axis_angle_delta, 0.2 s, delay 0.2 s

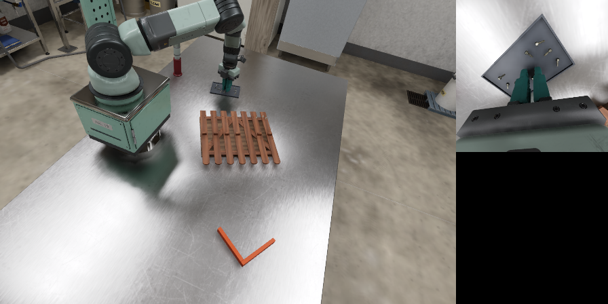R 208 473 23, 0 0 -100, 96 -27 0, 12. Camera 527 -560 773, -16 64 -75, 92 37 12

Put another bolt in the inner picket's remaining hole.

position: 0.0 0.0 -0.2; rotation: 0.18 0.55 0.81 0.2
